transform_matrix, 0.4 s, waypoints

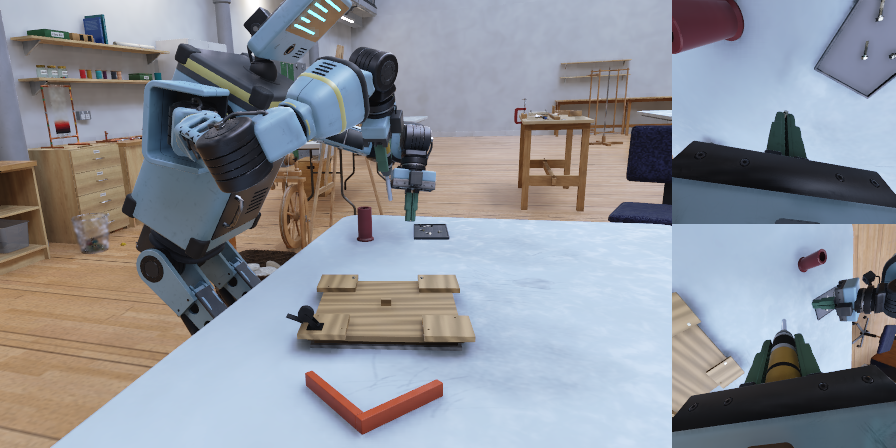R 472 -167 254, -1 51 -86, 1 86 51, 30. L 487 64 77, -2 -34 -94, 93 34 -14, 2. Base. Camera 694 -1209 385, -30 92 -24, 95 30 -4
right matrix: -1.000 0.012 -0.014 0.472 0.003 0.862 0.507 -0.167 0.018 0.507 -0.862 0.254; gripper: 0.030
left matrix: -0.363 0.932 -0.015 0.487 0.879 0.337 -0.338 0.064 -0.310 -0.136 -0.941 0.077; gripper: 0.002
base: 0.000 0.000 0.000

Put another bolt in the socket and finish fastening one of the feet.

right matrix: -1.000 0.009 -0.017 0.468 -0.001 0.844 0.537 -0.157 0.020 0.537 -0.844 0.249; gripper: 0.000
left matrix: -0.896 0.444 -0.014 0.483 0.398 0.789 -0.468 0.032 -0.197 -0.425 -0.884 0.087; gripper: 0.000
base: 0.000 -0.001 0.000
